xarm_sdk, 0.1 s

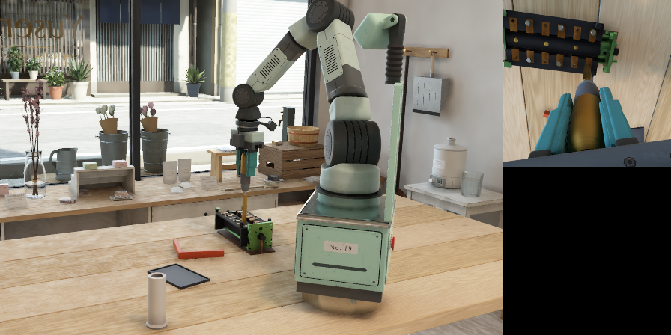R 330 -290 238, 0 0 -100, -86 51 0, 30. Camera -153 1513 623, 25 -95 -20, -97 -26 3
arm.set_servo_cartesian([330.2, -290.3, 237.6, 179.9, -0.1, -120.6])
arm.set_gripper_position(270)

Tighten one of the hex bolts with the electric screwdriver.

arm.set_servo_cartesian([330.1, -290.3, 237.1, 179.9, -0.1, -120.6])
arm.set_gripper_position(180)
